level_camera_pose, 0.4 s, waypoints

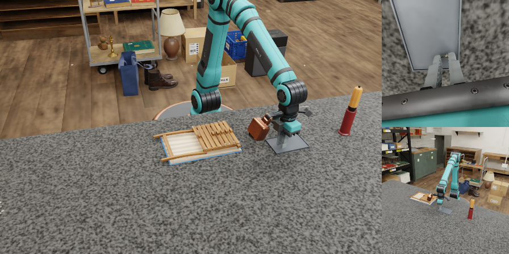R 353 827 1039, 0 100 0, 46 0 -89, 13. Base. Camera 855, 0 58 81, 100 0 0
R588707510500600500546500411013 B500500500

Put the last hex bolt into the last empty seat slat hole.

R588706510500600499585500447000
